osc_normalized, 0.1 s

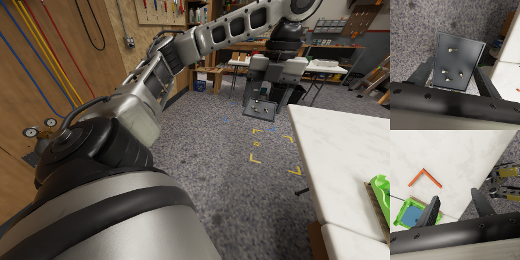R 350 -347 296, 0 0 -100, -95 30 0, 62. L 427 249 295, 0 0 -100, 48 -88 0, 78. Base. Head 57 38. Camera 88 72 466, 43 66 -62, 84 -55 0

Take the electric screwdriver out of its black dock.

[0.016, 0.017, -0.001, 0.001, 0.000, 0.014, -0.12, -0.015, 0.021, -0.001, 0.001, 0.001, 0.011, -0.30, 0.000, 0.000, -0.073, 0.000, 0.000]
